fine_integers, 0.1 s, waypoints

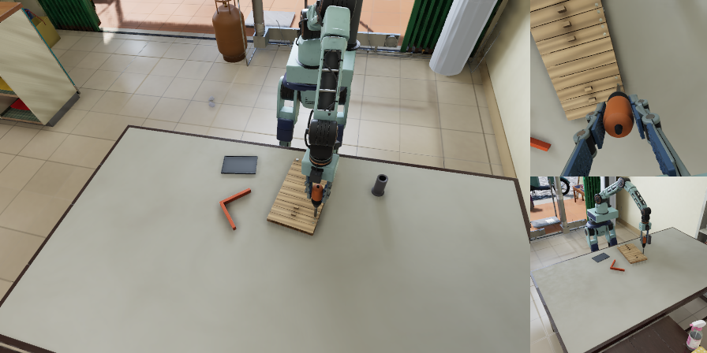R 631 101 170, 1 1 -100, 15 99 1, 37. Base. Camera 1201 130 1025, -57 -20 -80, -23 97 -8
63089,10149,17011,2396,31199,115,3673,0,0,0

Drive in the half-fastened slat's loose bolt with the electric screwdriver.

62589,10147,16611,2391,31205,112,2709,0,1,-1
